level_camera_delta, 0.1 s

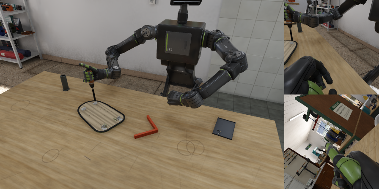R -325 504 982, -30 -15 -94, -95 -5 31, 0, tips 65 95 80, 22 32 66, 5 29 59, -11 26 58, -29 44 73. L 194 620 916, 21 76 62, 87 14 -48, 3, tips 18 -34 106, 18 -60 108, 6 -43 74, -10 -40 66, -22 -39 59. Base. Camera 728, 0 54 84, 100 0 0

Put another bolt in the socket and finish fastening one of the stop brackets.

R502504499501500500500t499500501i500501497m500504499r499502496l500500499 L500500500500500500499t500499500i500501500m500500500r500500500l500500500 B500500500
